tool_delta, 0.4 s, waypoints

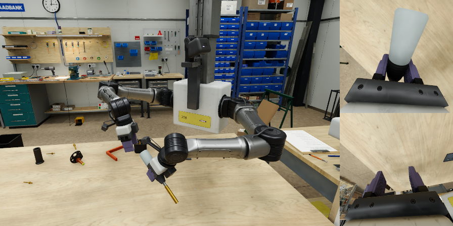R -170 398 763, 20 98 -1, 7 0 100, 56. L -56 445 628, -41 82 40, 69 0 72, 37. Base. Camera 689, 0 32 95, 100 1 0

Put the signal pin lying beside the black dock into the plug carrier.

R512500557 L500500499500500500463 B500500500
